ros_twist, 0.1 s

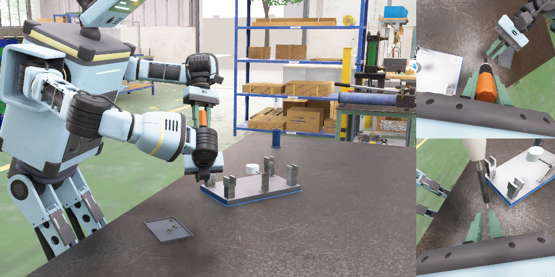R 530 -148 124, -25 69 -68, 93 37 3, 15. L 500 -44 264, 17 -44 -88, -70 -68 21, 30. Base. Camera 919 -1448 558, -27 94 -22, 96 27 0

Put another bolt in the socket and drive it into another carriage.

right_twist: {linear: {x: -0.053, y: -0.112, z: -0.065}, angular: {x: -0.58, y: -0.72, z: 0.58}}
right_gripper: {position: 0.015}
left_twist: {linear: {x: 0.088, y: 0.040, z: 0.043}, angular: {x: 0.49, y: 0.20, z: 0.00}}
left_gripper: {position: 0.000}
cmd_vel: {linear: {x: 0.000, y: 0.000}, angular: {z: 0.00}}
